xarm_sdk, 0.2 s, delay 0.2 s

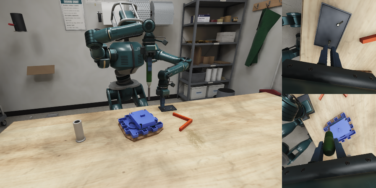R 492 -54 323, 0 0 -100, 95 -32 0, 30. L 424 90 42, 0 -2 -100, 98 -18 1, 10. Base. Camera 1174 -435 466, -84 41 -35, 44 90 -2
right.set_servo_cartesian([492.3, -53.7, 322.7, -179.9, 0.1, 71.0])
right.set_gripper_position(233)
left.set_servo_cartesian([423.6, 90.2, 41.8, 179.7, 1.0, 79.4])
left.set_gripper_position(77)
base.move(0.0, 0.0, 0.0)

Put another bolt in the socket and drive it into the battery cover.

right.set_servo_cartesian([492.2, -53.8, 323.4, -180.0, 0.1, 71.0])
right.set_gripper_position(0)
left.set_servo_cartesian([422.5, 89.7, 30.1, 179.5, 0.2, 74.8])
base.move(0.1, 0.1, 0.0)
